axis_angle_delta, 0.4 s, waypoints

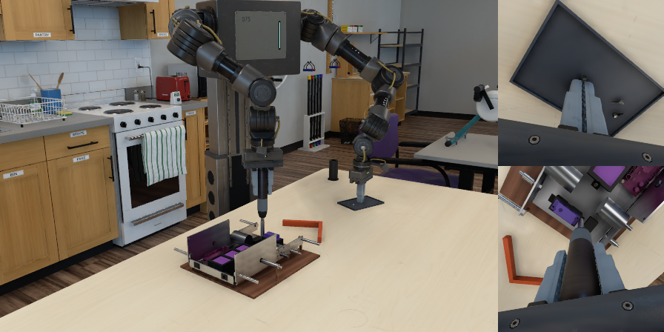R 532 -247 182, 0 -1 -100, -34 -94 1, 30. L 383 278 15, 0 0 -100, 41 -91 0, 2. Base. Camera 1646 -928 602, -84 48 -26, 50 87 -2

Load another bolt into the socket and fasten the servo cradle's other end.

right position: 0.0 0.2 0.0; rotation: 0.50 -0.86 0.03 0.4; gripper: 0.0
left position: 0.0 0.0 -0.1; rotation: -0.70 -0.67 0.26 0.1; gripper: 0.0
base: 0.0 0.0 0.0
